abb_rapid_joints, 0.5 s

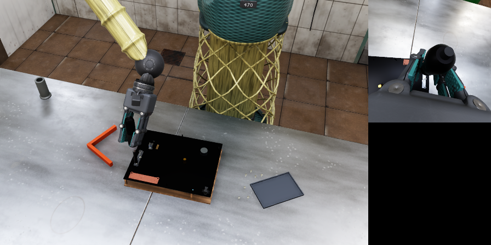R joints 128 45 25 124 42 52 -65, 735 -333 950, 62 -19 -76, -32 -95 -2, 29. Torso joints 696. Base. Camera 1410 -82 1762, -68 -9 -73, -13 99 0
MoveAbsJ [128.1,45.5,25.3,123.5,42.2,52.1,-64.5], vmax, fine, tool0;
g_MoveTo 29.0;
Set_torso [695.9];
Set_base [0.0,0.0,0.0];

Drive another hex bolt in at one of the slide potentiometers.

MoveAbsJ [127.5,45.4,25.4,123.4,41.5,52.2,-64.0], vmax, fine, tool0;
g_MoveTo 0.0;
